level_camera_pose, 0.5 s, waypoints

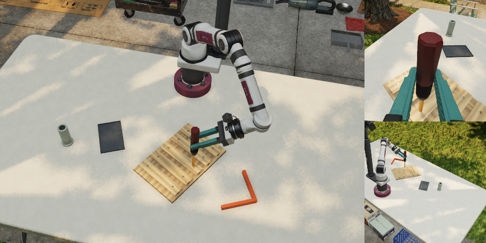R 47 1057 772, -90 43 -4, -4 0 100, 28. Camera 1241, 1 77 63, 100 -1 0
R512764443410543496496500600028

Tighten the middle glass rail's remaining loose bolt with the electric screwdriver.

R512766443410543496496500600000
